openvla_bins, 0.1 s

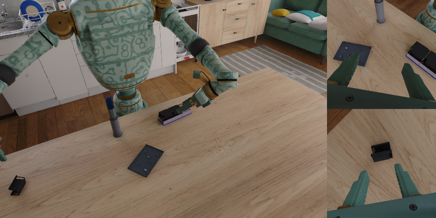R -587 198 756, 6 78 63, -3 -62 78, 46. L 80 -10 885, -72 45 52, 38 -37 85, 75. Base. Camera 1517, -5 -78 -63

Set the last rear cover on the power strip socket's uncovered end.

128 134 133 128 128 128 181 128 128 128 128 128 128 174 128 128 128
